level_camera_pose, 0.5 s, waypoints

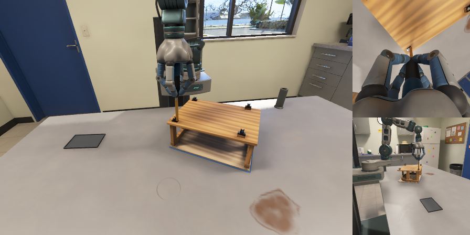R -8 193 510, -1 100 -3, -29 -4 -96, 17, tips 0 -18 154, 17 0 155, 0 18 155, -17 0 155. Base. Camera 448, -2 51 86, 100 4 0
R498548377499600497471496404017t500500500i500500500m500500500r500500500 B500500500

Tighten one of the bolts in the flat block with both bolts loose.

R498547377499600497470497405002t501519488i469496478m504469477r530496478
